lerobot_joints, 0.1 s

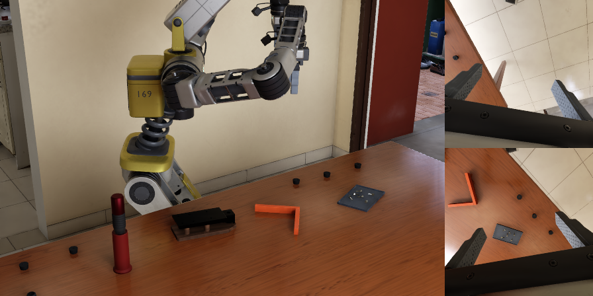R joints 105 32 -70 101 -71 114 -105, 388 -116 335, -1 0 -100, 0 100 0, 110. L joints -25 138 50 104 134 -92 45, 373 219 365, 0 0 -100, 0 100 0, 110. Torso joints 355. Base. Camera 173 -2010 916, 0 92 -39, 100 0 0
{"right_j1.pos": 104.9, "right_j2.pos": 31.9, "right_j3.pos": -70.4, "right_j4.pos": 100.7, "right_j5.pos": -70.8, "right_j6.pos": 113.9, "right_j7.pos": -104.9, "right_grip.pos": 100, "left_j1.pos": -24.9, "left_j2.pos": 137.7, "left_j3.pos": 49.6, "left_j4.pos": 103.8, "left_j5.pos": 134.4, "left_j6.pos": -91.6, "left_j7.pos": 45.2, "left_grip.pos": 100, "t1.pos": 355.0, "forward.pos": 0.0, "left.pos": 0.0, "turn_left.pos": 0.0}

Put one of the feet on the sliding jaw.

{"right_j1.pos": 104.8, "right_j2.pos": 32.4, "right_j3.pos": -70.3, "right_j4.pos": 101.2, "right_j5.pos": -70.9, "right_j6.pos": 113.8, "right_j7.pos": -104.8, "right_grip.pos": 100, "left_j1.pos": -25.2, "left_j2.pos": 138.3, "left_j3.pos": 49.8, "left_j4.pos": 103.6, "left_j5.pos": 134.4, "left_j6.pos": -91.2, "left_j7.pos": 45.2, "left_grip.pos": 100, "t1.pos": 355.0, "forward.pos": -0.9, "left.pos": 0.0, "turn_left.pos": -0.5}
